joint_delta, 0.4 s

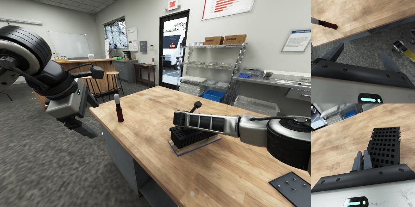R joints 89 3 -111 64 -147 79 110, 667 -77 130, 79 -40 -46, -49 -87 -7, 6. L joints 97 77 -59 135 -84 102 -2, 347 281 289, 42 0 -91, -78 -51 -36, 108. Torso joints 336. Base. Camera 129 22 480, 87 22 -45, 24 -97 0

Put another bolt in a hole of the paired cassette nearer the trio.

R497495488494502493509494 L494505496506494492500500 T505 B500500500
